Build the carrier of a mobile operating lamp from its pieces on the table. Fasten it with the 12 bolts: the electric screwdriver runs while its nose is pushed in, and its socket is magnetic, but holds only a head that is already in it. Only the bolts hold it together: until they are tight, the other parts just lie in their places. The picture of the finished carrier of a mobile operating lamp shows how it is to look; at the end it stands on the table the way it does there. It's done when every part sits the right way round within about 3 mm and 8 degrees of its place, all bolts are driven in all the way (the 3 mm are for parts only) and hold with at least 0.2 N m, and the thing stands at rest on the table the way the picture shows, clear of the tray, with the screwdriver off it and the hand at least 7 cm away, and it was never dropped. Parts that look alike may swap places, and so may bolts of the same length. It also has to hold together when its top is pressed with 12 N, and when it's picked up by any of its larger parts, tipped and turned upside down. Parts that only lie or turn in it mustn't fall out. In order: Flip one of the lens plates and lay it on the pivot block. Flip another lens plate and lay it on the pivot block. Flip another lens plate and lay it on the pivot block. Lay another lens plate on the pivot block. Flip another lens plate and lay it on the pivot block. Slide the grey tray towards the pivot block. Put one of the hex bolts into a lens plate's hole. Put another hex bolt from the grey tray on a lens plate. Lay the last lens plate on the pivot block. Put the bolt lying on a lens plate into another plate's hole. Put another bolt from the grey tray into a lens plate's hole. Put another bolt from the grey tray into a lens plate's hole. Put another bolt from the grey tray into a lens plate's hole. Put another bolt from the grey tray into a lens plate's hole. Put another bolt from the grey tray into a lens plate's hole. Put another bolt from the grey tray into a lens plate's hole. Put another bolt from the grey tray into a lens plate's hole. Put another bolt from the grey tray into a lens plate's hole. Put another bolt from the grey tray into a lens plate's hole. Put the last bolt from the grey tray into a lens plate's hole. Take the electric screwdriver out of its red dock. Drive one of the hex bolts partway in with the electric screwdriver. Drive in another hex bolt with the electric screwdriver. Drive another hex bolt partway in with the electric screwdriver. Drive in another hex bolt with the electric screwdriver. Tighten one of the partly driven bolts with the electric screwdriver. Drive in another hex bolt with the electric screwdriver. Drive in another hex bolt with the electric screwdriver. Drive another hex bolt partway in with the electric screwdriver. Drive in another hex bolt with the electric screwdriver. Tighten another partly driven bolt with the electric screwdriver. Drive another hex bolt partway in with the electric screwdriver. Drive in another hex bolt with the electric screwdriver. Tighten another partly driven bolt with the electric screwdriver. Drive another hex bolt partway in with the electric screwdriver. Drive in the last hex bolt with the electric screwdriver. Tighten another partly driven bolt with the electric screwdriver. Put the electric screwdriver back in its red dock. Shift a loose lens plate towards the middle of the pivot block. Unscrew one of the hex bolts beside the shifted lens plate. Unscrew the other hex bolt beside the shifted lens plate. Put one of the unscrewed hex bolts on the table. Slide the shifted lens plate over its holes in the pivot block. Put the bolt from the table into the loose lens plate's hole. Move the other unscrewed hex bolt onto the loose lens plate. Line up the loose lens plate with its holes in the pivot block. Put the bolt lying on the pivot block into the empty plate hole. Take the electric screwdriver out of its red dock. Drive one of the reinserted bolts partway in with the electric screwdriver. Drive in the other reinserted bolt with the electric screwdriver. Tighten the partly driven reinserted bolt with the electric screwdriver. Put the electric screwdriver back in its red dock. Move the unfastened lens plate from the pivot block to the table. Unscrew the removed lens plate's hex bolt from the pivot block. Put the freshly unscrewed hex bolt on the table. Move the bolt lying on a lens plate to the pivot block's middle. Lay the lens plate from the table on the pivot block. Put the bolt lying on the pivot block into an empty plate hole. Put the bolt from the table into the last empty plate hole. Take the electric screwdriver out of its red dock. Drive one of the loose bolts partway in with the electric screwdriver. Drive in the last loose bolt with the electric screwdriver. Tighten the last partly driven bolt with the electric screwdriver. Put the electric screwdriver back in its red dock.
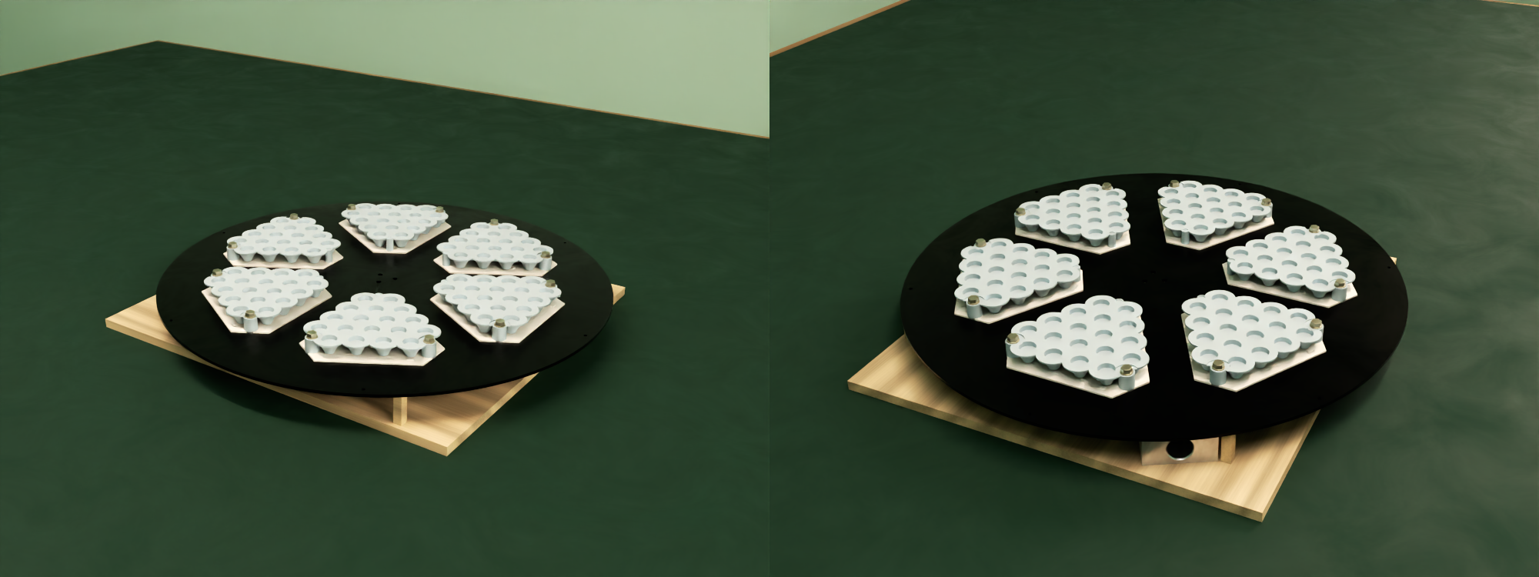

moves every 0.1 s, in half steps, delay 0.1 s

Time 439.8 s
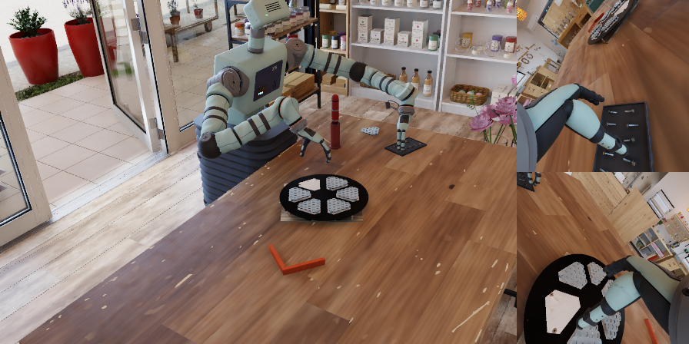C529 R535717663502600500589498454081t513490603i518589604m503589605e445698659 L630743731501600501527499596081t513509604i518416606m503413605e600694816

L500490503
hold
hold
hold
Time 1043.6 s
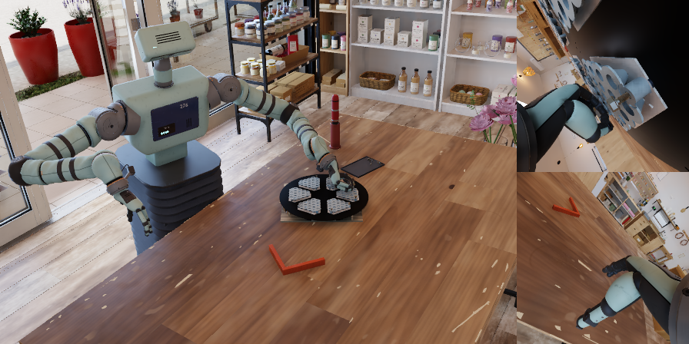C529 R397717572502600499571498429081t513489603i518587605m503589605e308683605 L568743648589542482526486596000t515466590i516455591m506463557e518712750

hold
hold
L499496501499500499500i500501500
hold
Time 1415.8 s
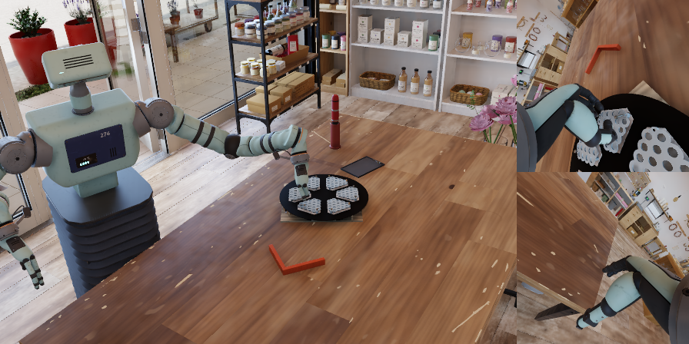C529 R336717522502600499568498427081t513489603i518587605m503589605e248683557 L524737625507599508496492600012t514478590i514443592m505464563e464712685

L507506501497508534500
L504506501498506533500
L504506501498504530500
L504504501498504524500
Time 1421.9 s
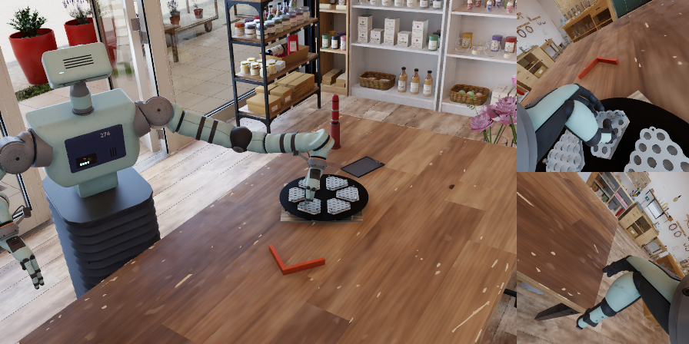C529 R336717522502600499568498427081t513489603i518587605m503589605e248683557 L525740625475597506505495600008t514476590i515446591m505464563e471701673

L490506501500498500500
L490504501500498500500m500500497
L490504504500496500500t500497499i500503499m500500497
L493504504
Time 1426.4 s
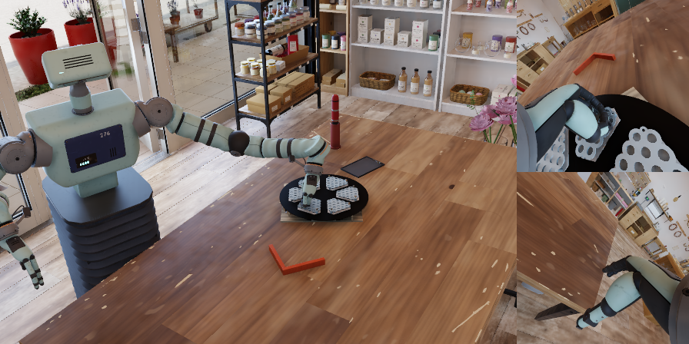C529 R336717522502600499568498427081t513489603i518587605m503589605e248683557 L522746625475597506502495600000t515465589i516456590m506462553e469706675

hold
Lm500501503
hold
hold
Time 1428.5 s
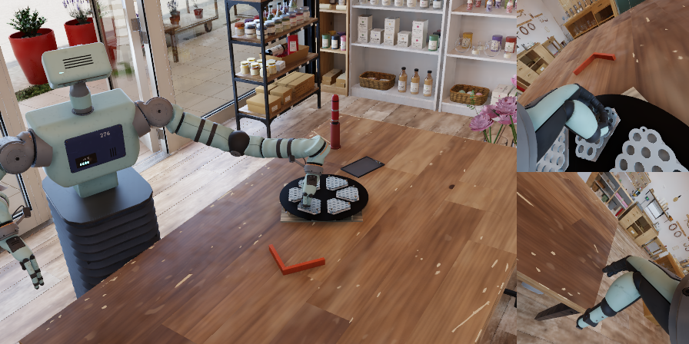C529 R336717522502600499568498427081t513489603i518587605m503589605e248683557 L522746625475597506502495600000t515465589i516457590m506463556e469706675

hold
hold
L499496501
L499490501
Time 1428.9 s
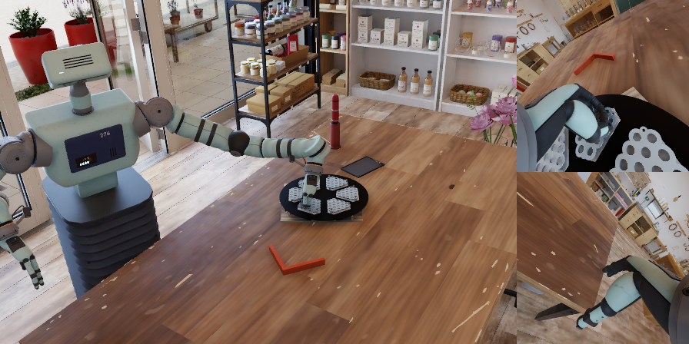C529 R336717522502600499568498427081t513489603i518587605m503589605e248683557 L522746625475597506502495600000t515465589i516457590m506463556e469706675

L499486501t500499500m500500499
L497484503500500497500i500501500
L496484501502500490500
L499496501500500500500
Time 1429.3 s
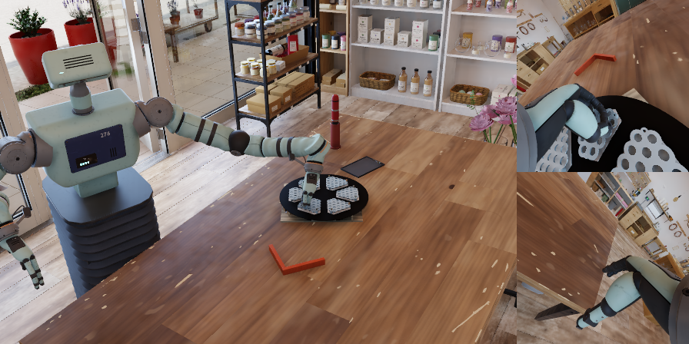C529 R336717522502600499568498427081t513489603i518587605m503589605e248683557 L523743625477597506502494600000t515465589i516457590m506463555e468707677

L499502501m500500501
hold
hold
hold
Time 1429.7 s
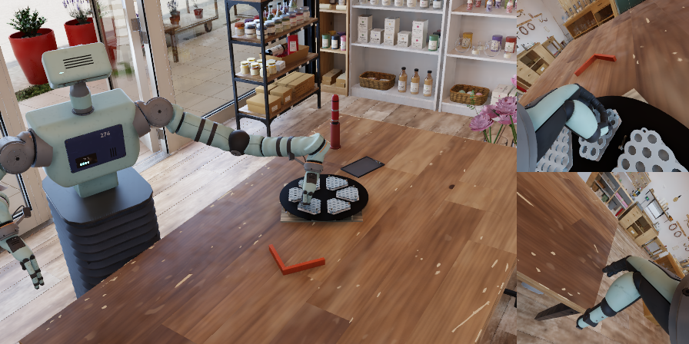C529 R336717522502600499568498427081t513489603i518587605m503589605e248683557 L523744625476597506502494600000t515465589i516457590m506463556e469706676

hold
hold
hold
hold
Lm500500501
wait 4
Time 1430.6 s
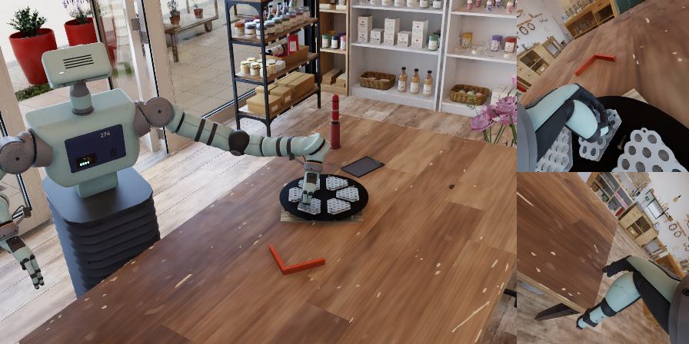C529 R336717522502600499568498427081t513489603i518587605m503589605e248683557 L523744625476597506502494600000t515465589i516457590m506463557e469706676

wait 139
L497490503t500502501i500497501m500500502
L497482503t500508501i499492501m500500504
L499476504500496497500t499512501i498488501m500500505
L501472510500492494500
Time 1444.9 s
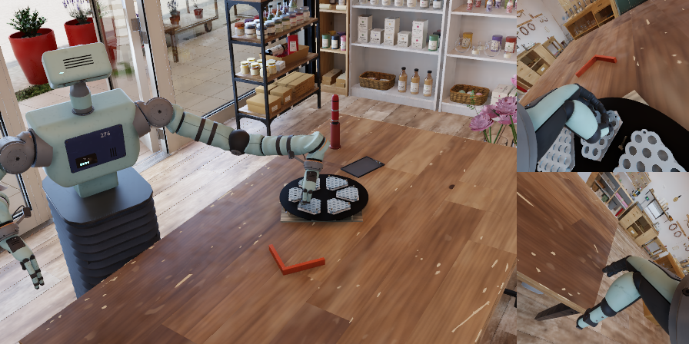C529 R336717522502600499568498427081t513489603i518587605m503589605e248683557 L523741626477597506501494600001t515471590i515450591m506463560e469706677

L504474518500484492500
L507478527500476486500
L507480530499472482500
L505484531499470482500
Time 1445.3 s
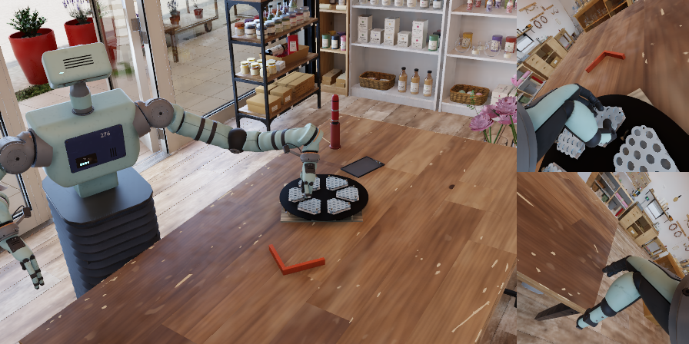C529 R336717522502600499568498427081t513489603i518587605m503589605e248683557 L525736631486599503484495599010t514477590i514444592m506463562e466709688

L507486530500470483500
L505486528500472483500
L503488523500478486500
L501492516500486492500
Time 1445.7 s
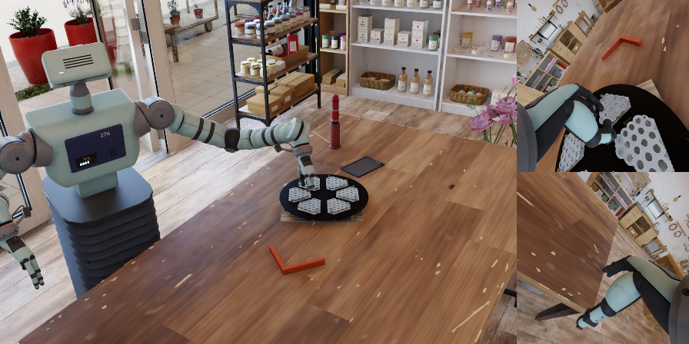C529 R336717522502600499568498427081t513489603i518587605m503589605e248683557 L527734637498600501463498593010t514477590i514444592m506463562e461712697

L500494508500494494500
hold
hold
hold
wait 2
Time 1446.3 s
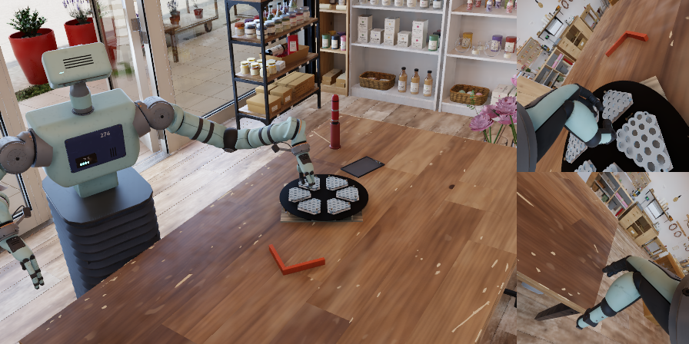C529 R336717522502600499568498427081t513489603i518587605m503589605e248683557 L527733638501600501460499592010t514477590i514444592m506463562e460713699

Lt500499499i500502503
Lt501494494i499505509
Lt502489486i500512512
Lt503488481i500514509
Lt502492484
Lt502496490
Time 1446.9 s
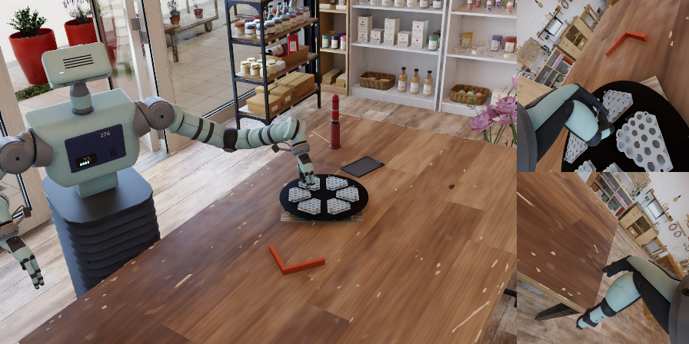C529 R336717522502600499568498427081t513489603i518587605m503589605e248683557 L527733638501600501460499592000t516465576i514455606m506463562e460713699

Lt501499496
Lt501499497
hold
L499498501
L499502501
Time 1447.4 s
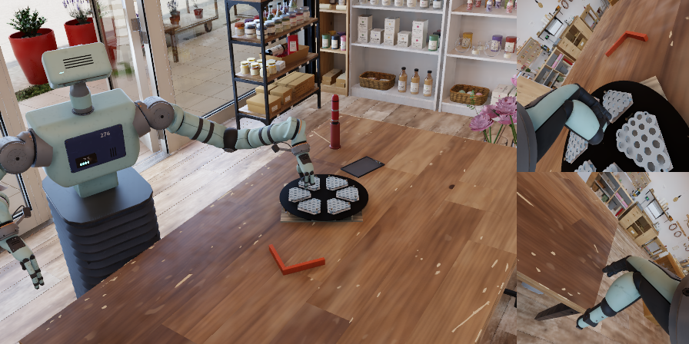C529 R336717522502600499568498427081t513489603i518587605m503589605e248683557 L527733638501600501460499592000t518463568i514459605m506463562e460713699

L499508501
L499516501e496512487
L499522501
L499522501500500500500
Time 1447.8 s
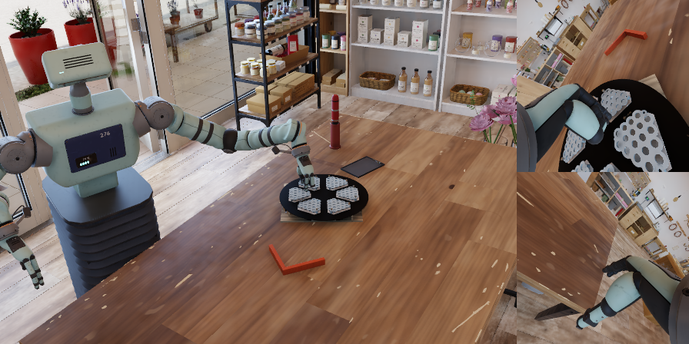C529 R336717522502600499568498427081t513489603i518587605m503589605e248683557 L527737638501600501460499592000t518463567i514459605m506463562e459715697

L499516501
L497506500
L497500500
hold
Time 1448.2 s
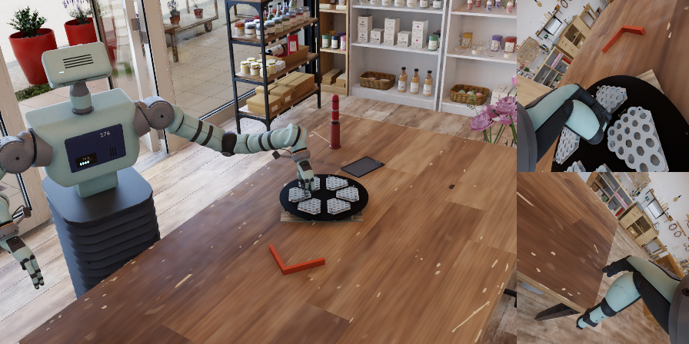C529 R336717522502600499568498427081t513489603i518587605m503589605e248683557 L527740638501600501460499592000t518463567i514459605m506463562e458716697

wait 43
L499498501
L499502501
L499504501
L499506501
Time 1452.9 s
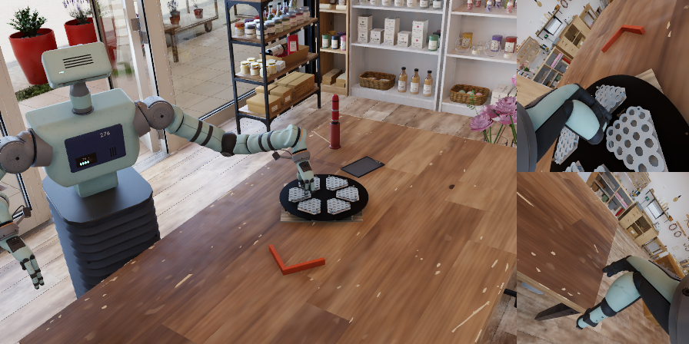C529 R336717522502600499568498427081t513489603i518587605m503589605e248683557 L527741638501600501460499592000t518463567i514459605m506463562e458717697

L499506501
L499504501
L499502501
L499502501
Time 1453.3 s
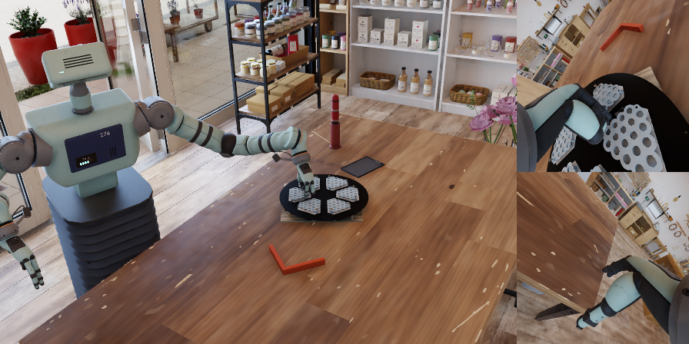C529 R336717522502600499568498427081t513489603i518587605m503589605e248683557 L527743638501600501460499592000t518463567i514459605m506463562e457717696

L500504500
L500504500
L499504501
L499496501
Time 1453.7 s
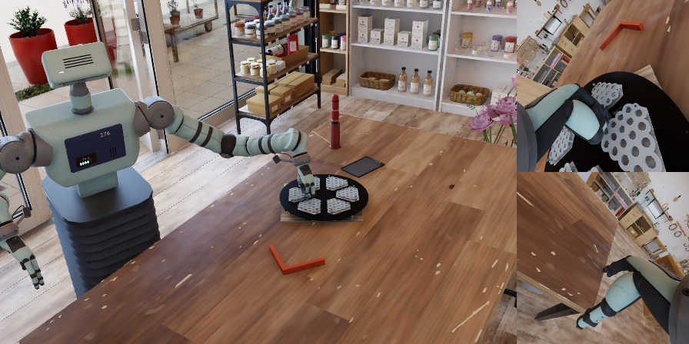C529 R336717522502600499568498427081t513489603i518587605m503589605e248683557 L527744638501600501460499592000t518463567i514460605m506463562e457718696

hold
hold
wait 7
L497498500
L494498497
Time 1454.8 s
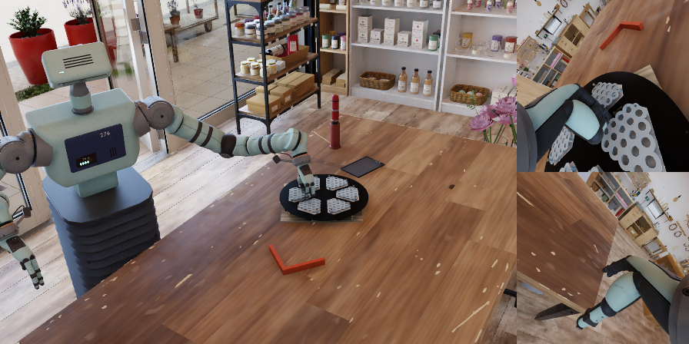C529 R336717522502600499568498427081t513489603i518587605m503589605e248683557 L527744638501600501460499592000t518463567i514460605m506463562e457718696

L492498497
L490498498
L487498498
L486498497
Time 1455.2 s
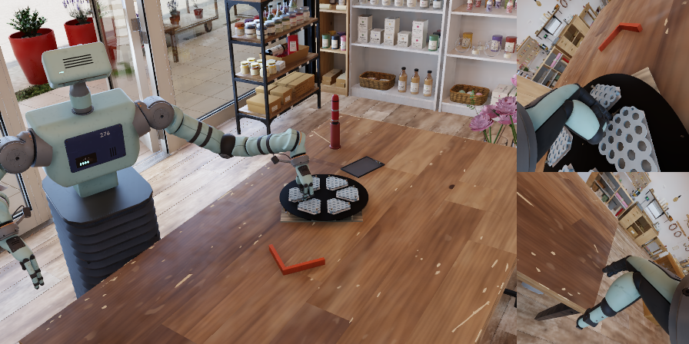C529 R336717522502600499568498427081t513489603i518587605m503589605e248683557 L525744637501600501460499592000t518463567i514460605m506463562e456718697

L487498496
L489498497
L487498498
L487498498
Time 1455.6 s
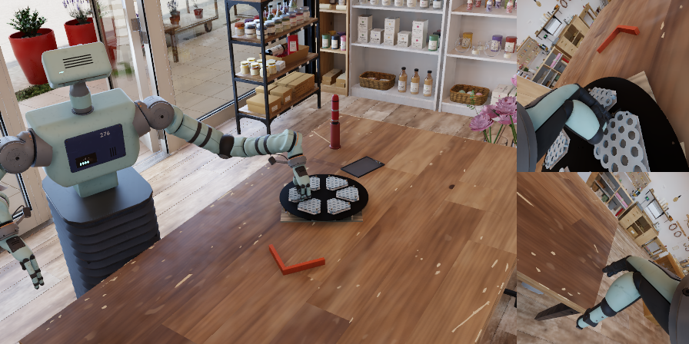C529 R336717522502600499568498427081t513489603i518587605m503589605e248683557 L523744636501600501460499592000t518463567i514460605m506463562e455719698

L487498496
L486498494
L486498494
L487498496
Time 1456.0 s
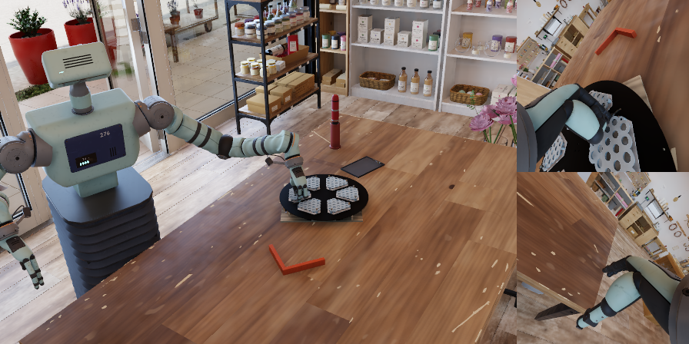C529 R336717522502600499568498427081t513489603i518587605m503589605e248683557 L520744635501600501460499592000t518463567i514460605m506463562e454720699

L490498498
L493498501
hold
hold
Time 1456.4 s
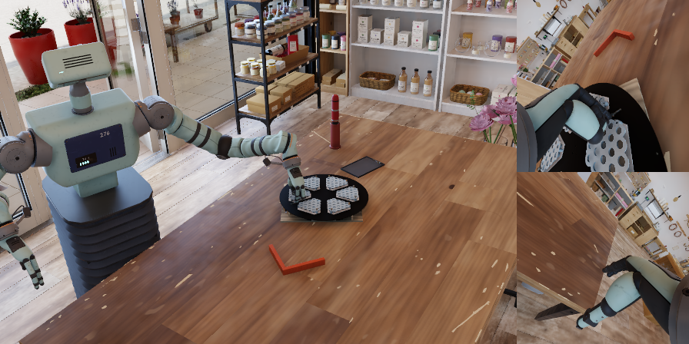C529 R336717522502600499568498427081t513489603i518587605m503589605e248683557 L518744634501600501460499592000t518463567i514460605m506463562e453721699

hold
hold
hold
hold
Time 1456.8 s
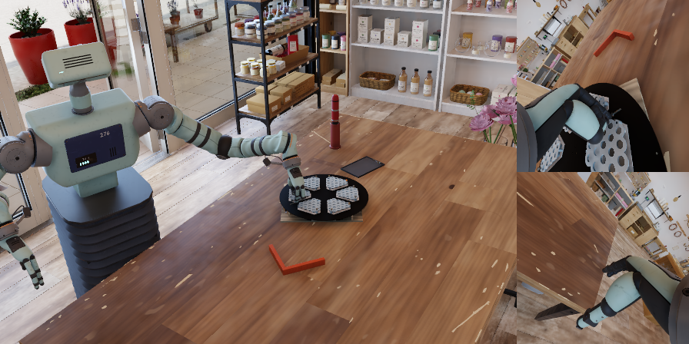C529 R336717522502600499568498427081t513489603i518587605m503589605e248683557 L518744634501600501460499592000t518463567i514460605m506463562e454721699

hold
hold
hold
hold
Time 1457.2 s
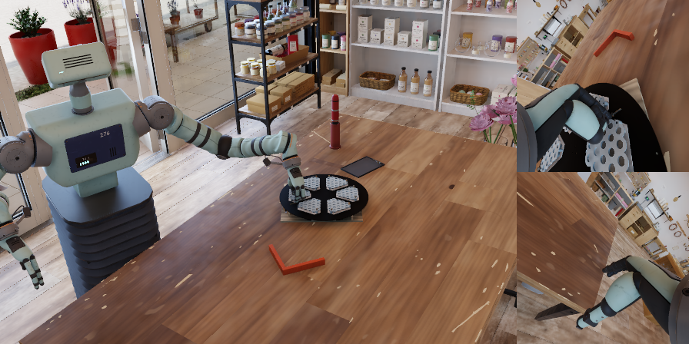C529 R336717522502600499568498427081t513489603i518587605m503589605e248683557 L518744634501600501460499592000t518463567i514460605m506463562e454720699

hold
hold
hold
hold
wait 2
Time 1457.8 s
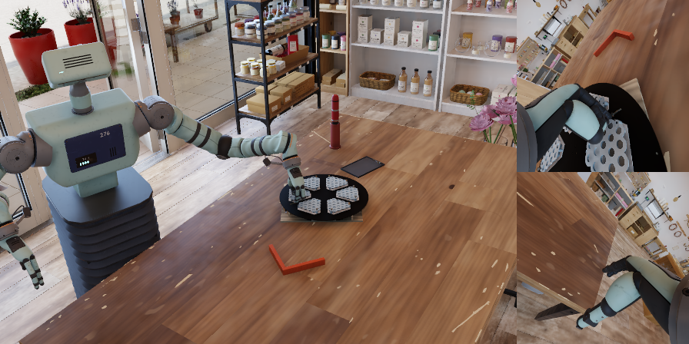C529 R336717522502600499568498427081t513489603i518587605m503589605e248683557 L518744634501600501460499592000t518463567i514460605m506463562e454721699

hold
hold
hold
hold
hold
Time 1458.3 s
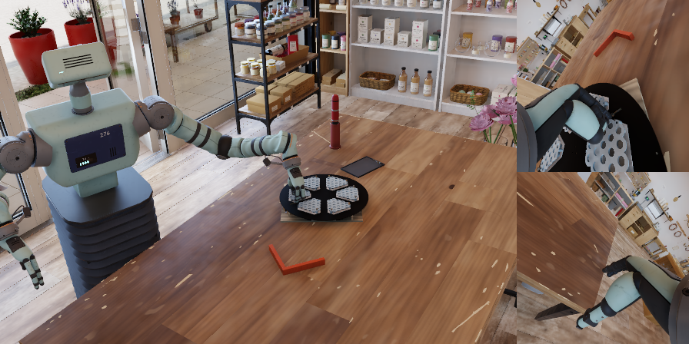C529 R336717522502600499568498427081t513489603i518587605m503589605e248683557 L518744634501600501460499592000t518463567i514460605m506463562e454721699

hold
hold
hold
hold
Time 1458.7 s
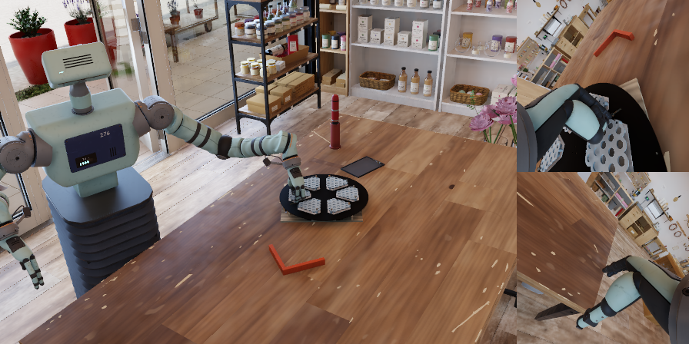C529 R336717522502600499568498427081t513489603i518587605m503589605e248683557 L518744634501600501460499592000t518463567i514460605m506463562e454721699

hold
hold
hold
hold
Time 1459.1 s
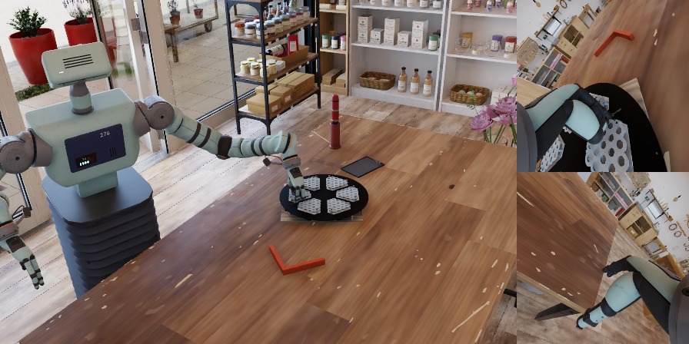C529 R336717522502600499568498427081t513489603i518587605m503589605e248683557 L518744634501600501460499592000t518463567i514460605m506463562e454721699

hold
hold
hold
hold
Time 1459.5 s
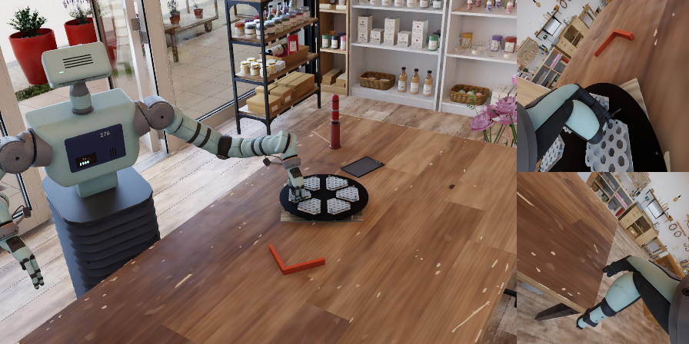C529 R336717522502600499568498427081t513489603i518587605m503589605e248683557 L518744634501600501460499592000t518463567i514460605m506463562e454721699

hold
hold
hold
hold
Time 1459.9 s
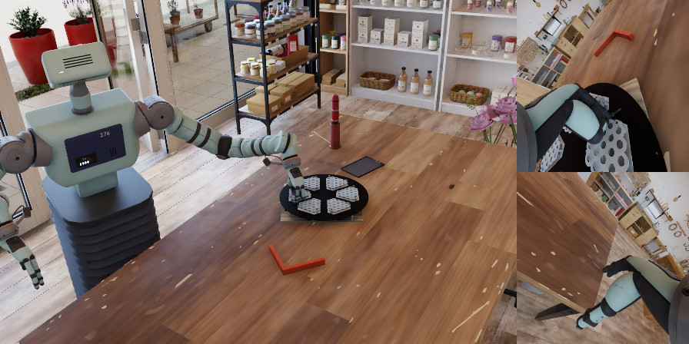C529 R336717522502600499568498427081t513489603i518587605m503589605e248683557 L518744634501600501460499592000t518463567i514460605m506463562e454721699

hold
hold
hold
hold
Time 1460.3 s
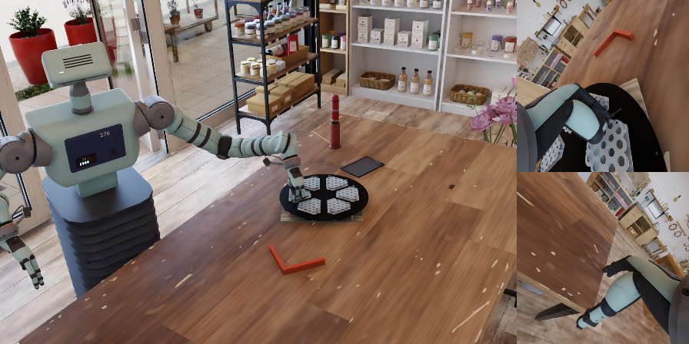C529 R336717522502600499568498427081t513489603i518587605m503589605e248683557 L518744634501600501460499592000t518463567i514460605m506463562e454721699

hold
hold
hold
hold
